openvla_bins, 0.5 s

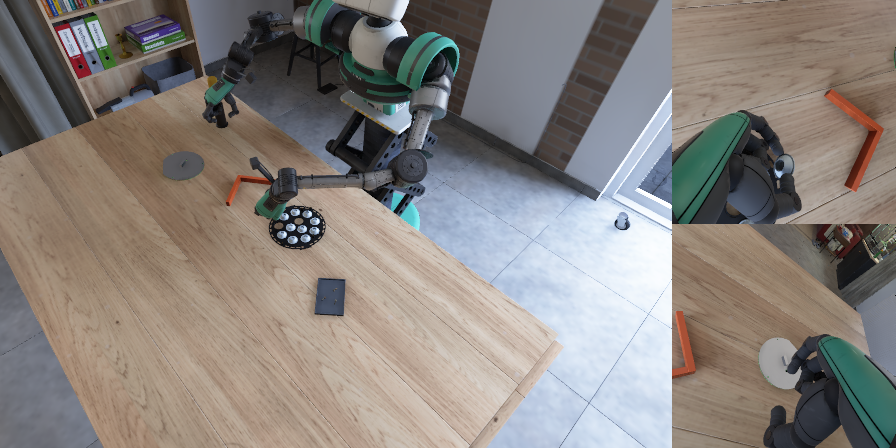R -375 -343 1414, -2 66 75, -83 40 -38, 25, tips 17 19 107, 16 75 107, 7 44 74, -10 40 66, -22 39 60. L -202 -77 1311, 1 -20 98, 64 -75 -16, 13, tips 17 -28 106, 18 -67 108, 6 -45 65, -10 -42 57, -21 -41 52. Base. Camera 1774, 1 -66 -75

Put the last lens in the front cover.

128 128 128 128 128 128 68 128 128 128 128 128 128 128 128 128 128 128 128 128 128 128 134 143 126 64 136 163 0 128 128 128 128 128 128 128 128 128 128 128 128 128 128 128 128 128 128
